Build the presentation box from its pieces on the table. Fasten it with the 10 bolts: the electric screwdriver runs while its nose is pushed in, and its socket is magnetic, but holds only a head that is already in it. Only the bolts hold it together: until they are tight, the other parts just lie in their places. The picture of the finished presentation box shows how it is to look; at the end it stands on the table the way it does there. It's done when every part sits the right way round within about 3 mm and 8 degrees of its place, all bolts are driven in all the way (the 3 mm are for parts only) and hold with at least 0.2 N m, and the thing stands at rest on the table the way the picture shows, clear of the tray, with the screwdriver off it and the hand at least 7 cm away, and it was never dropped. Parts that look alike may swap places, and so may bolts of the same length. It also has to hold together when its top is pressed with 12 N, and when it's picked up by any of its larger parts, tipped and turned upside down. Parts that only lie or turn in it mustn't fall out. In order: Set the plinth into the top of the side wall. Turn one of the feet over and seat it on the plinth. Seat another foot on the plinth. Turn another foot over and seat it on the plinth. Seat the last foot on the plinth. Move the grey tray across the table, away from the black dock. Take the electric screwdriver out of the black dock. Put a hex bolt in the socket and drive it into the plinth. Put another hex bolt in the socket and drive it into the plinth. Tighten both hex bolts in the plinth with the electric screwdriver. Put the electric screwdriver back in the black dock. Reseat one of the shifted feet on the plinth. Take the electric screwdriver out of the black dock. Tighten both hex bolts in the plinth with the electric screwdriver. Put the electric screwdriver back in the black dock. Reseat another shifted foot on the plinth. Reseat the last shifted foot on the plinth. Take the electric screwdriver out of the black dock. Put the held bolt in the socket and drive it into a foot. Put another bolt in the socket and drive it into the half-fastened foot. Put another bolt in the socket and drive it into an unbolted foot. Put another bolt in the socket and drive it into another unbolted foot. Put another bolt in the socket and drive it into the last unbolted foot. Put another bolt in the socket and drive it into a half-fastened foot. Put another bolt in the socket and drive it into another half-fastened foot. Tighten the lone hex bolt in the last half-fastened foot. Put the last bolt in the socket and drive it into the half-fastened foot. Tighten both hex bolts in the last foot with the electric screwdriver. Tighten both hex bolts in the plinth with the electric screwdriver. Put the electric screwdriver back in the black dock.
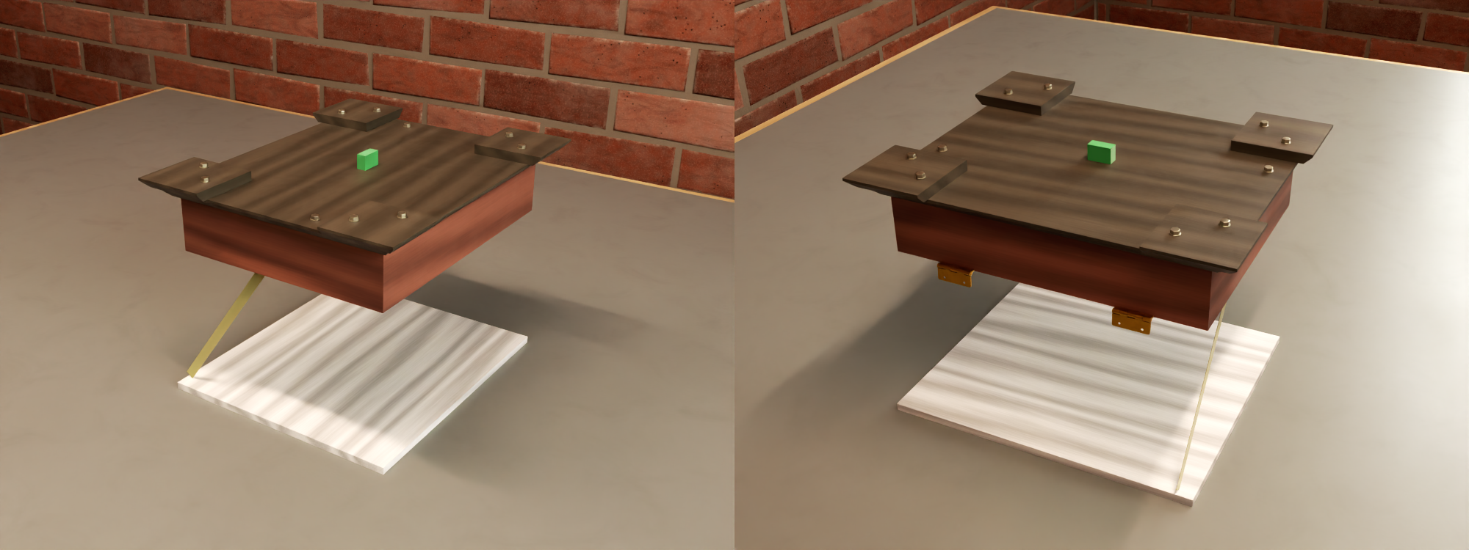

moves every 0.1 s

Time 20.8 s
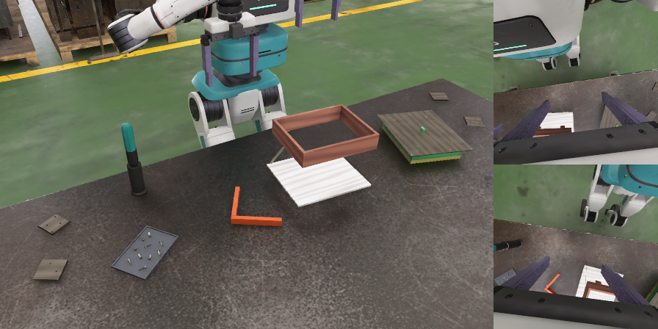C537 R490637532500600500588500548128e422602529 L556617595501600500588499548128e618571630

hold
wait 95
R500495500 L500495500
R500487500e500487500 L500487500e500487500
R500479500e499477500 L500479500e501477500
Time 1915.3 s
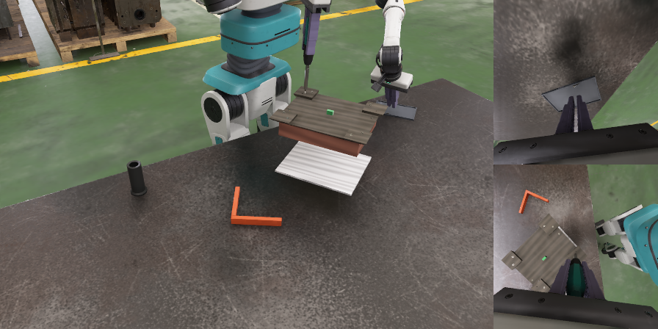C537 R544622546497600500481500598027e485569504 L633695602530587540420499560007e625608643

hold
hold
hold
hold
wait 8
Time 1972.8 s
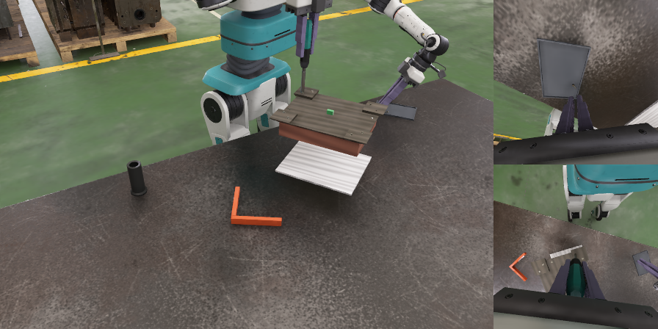C537 R542624547499600502581499559027e481567504 L624694601450586505489499401008e626618663

hold
R501500499
hold
hold
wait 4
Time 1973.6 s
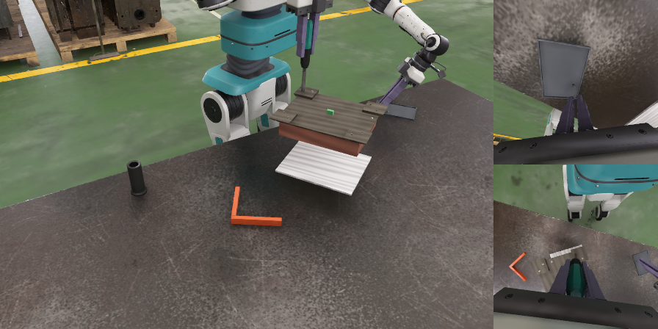C537 R542624547499600502581500559027e481567504 L624694601450586505489499401008e626618663

R501501500
R501502499500499500500
R501502499500491500500
R501503500500481500500e503501499
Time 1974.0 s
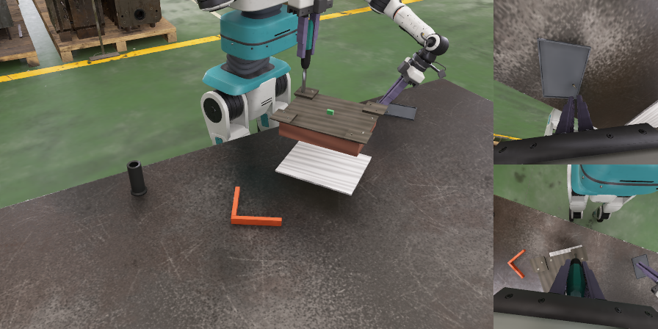C537 R543625547498600502574500567027e481568504 L624694601450586505489499401008e626618663

R500503500499476500500
R499502500500475500500
R499502500500474500500
R499502499500474500500
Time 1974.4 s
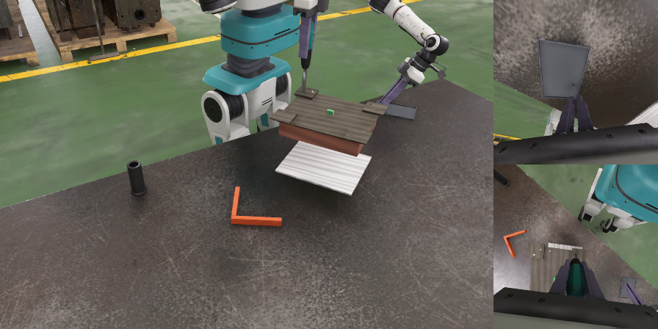C537 R543625547498600502544500590027e483569504 L624694601450586505489499401008e625618663

R499502499500475500500
R499502498500475500500e501502500
R500502498499474500500
R500501499499474500500
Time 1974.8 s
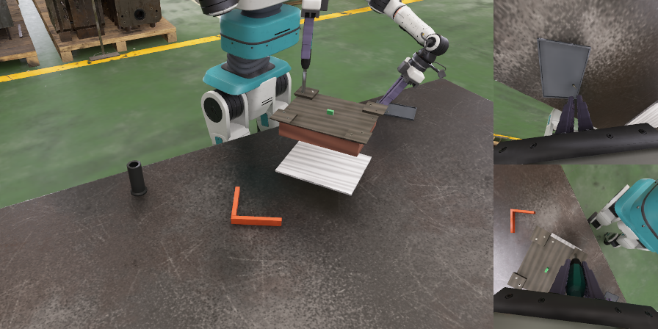C537 R542625547498600500507500600027e483570503 L624694601450586505489499401008e625618663

R500501500500475500500
R500502500500476500500
R500502500500479500500
R500502500500484500500
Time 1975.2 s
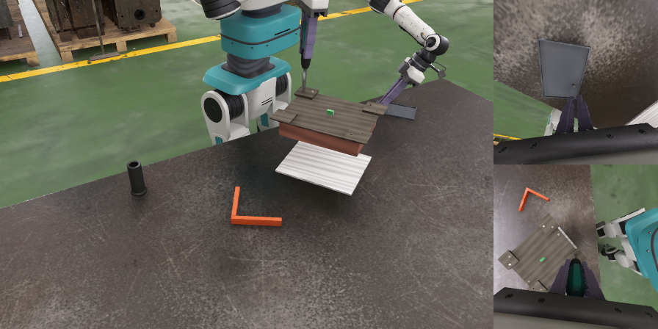C537 R542624547497600500474500597027e484572503 L624694601450586505489499401008e625618663

R500502500500491500500
hold
R500502500500499500500
hold
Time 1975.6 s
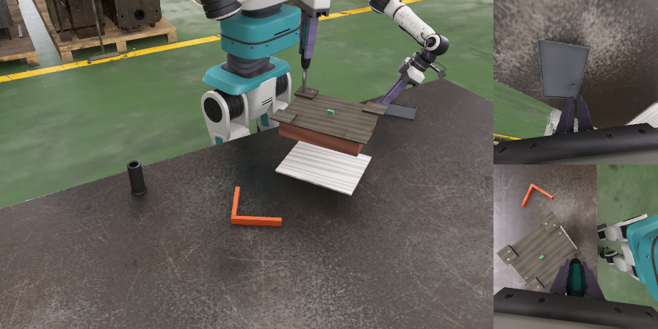C537 R542625547497600499469500595027e485572503 L624694601450586505489499401008e625618663

hold
hold
R500500499
R500498499e498496500
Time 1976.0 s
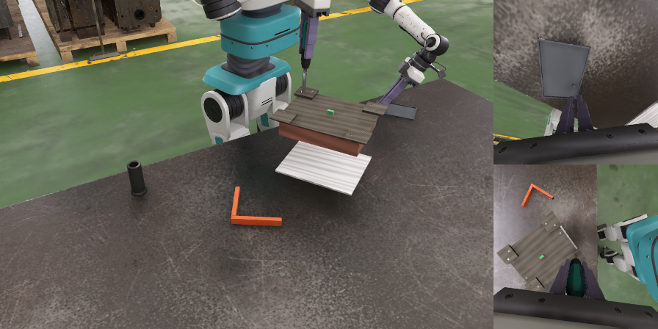C537 R542624546497600499469500595027e485572503 L624694601450586505489499401008e625618663

R500498500
hold
hold
R500499501
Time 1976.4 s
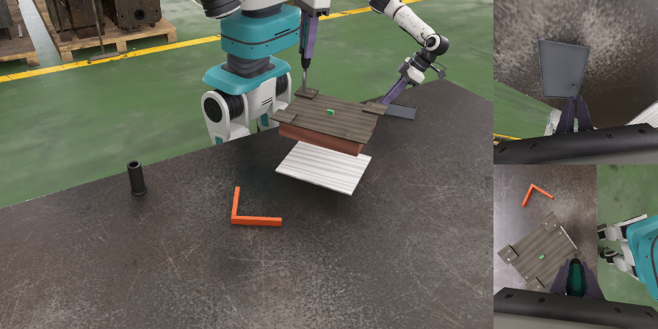C537 R542624546497600499469500595027e484571503 L624694601450586505489499401008e625618663

hold
hold
hold
hold
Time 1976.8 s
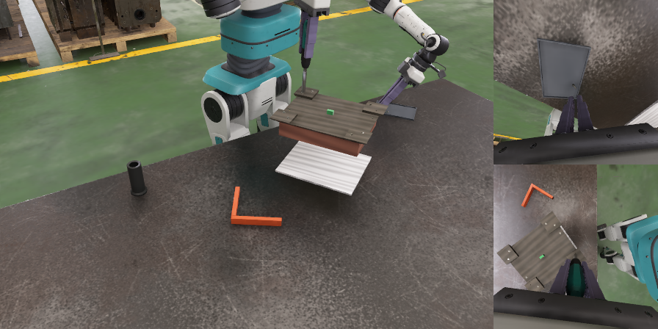C537 R542624547497600499469500595027e485571503 L624694601450586505489499401008e625618663

hold
R500500500
R499502500
R499502501500507500500
R500502501500517500500
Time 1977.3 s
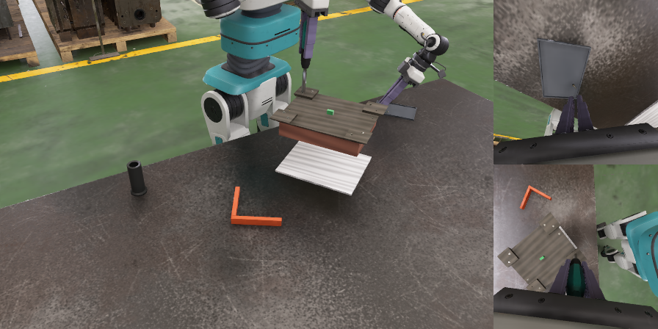C537 R542624547498600499477500597027e484571503 L624694601450586505489499401008e625618663

R500502501500523500500
R500502501500525500500
R499502501501525500500
R498502501501525500500e495496500
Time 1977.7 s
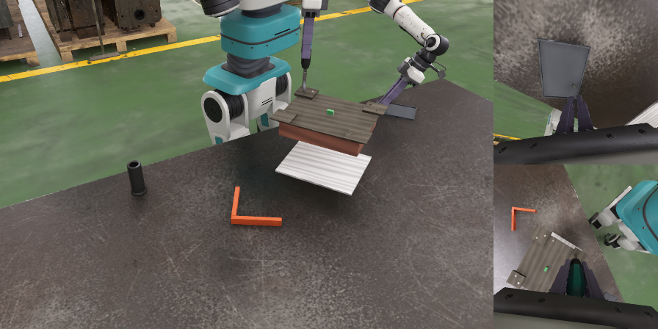C537 R542625547498600500514500599027e484571503 L624694601450586505489499401008e625618663

R498502501501525500500
R499502500500525501500
R500502500500525501500
R500502500501526501500
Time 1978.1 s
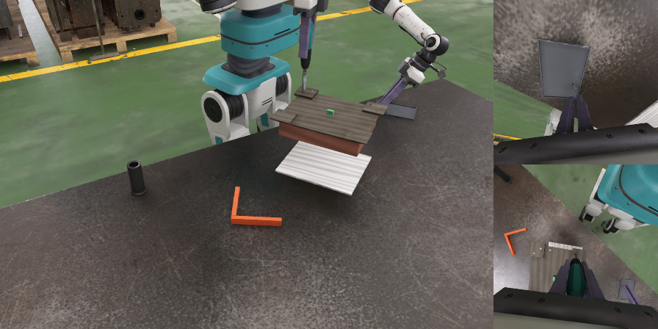C537 R542625547498600501550500587027e483569504 L624694601450586505489499401008e625618663

R500502501501526500500
R500502501500525500500e497495501
R500502501500522501500
R499502501501518501500
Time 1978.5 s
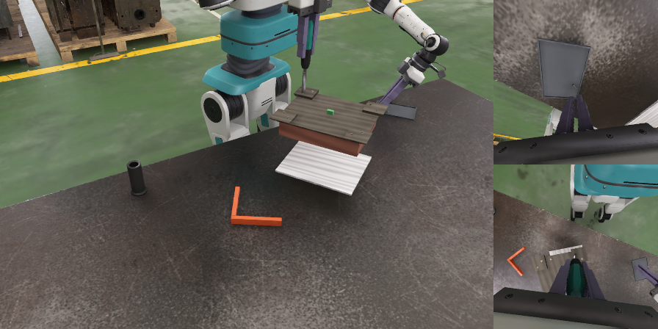C537 R543625547498600502577500564027e482567504 L624694601450586505489499401008e626618663

R498502500501511500500
hold
hold
hold
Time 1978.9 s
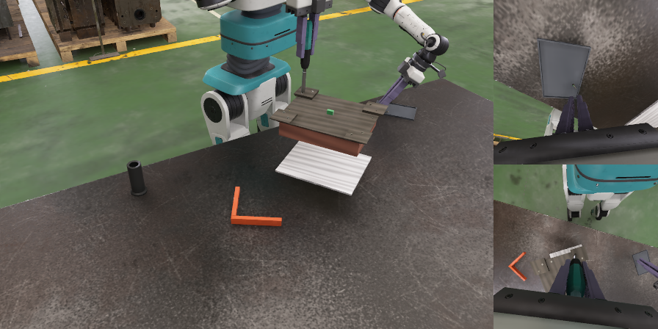C537 R542625547500600502581499559027e481567504 L624694601450586505489499401008e626618663

hold
hold
R499501501
R499499501
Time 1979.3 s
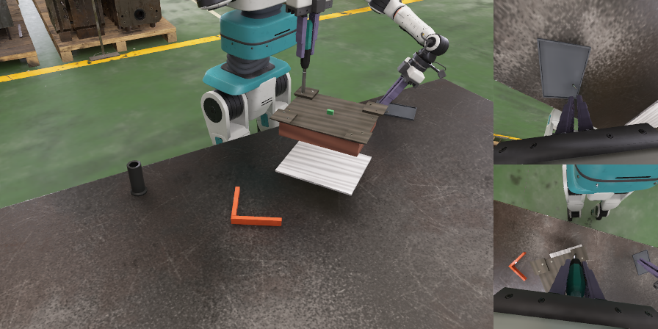C537 R542624547499600502581499559027e481567504 L624694601450586505489499401008e626618663

R499498501500500501500
R499497501
hold
R499499499
